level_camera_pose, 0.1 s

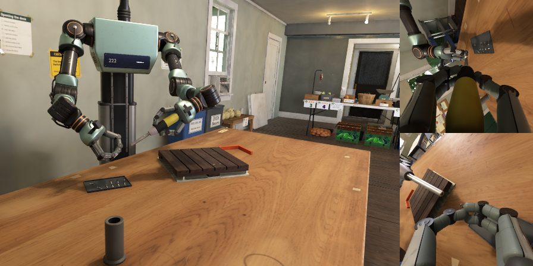R -267 296 947, 77 63 5, -36 51 -78, 0, tips 0 -5 128, 12 4 130, -12 3 130. L -136 206 1013, -77 49 -41, 58 81 -11, 23, tips 0 21 145, 12 -18 146, -12 -20 146. Base. Camera 1168, 1 21 98, 100 -5 0
R433574487577563505464551422000t500500500i500500500m500500500 L466552503423549459558581489023t500500500i500500500m500500500 B500500500

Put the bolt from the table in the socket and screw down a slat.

R437573490581558505470549418000t500502499i500498499m500498499 L466552503423549459558581488009t500479492i500516494m500518492
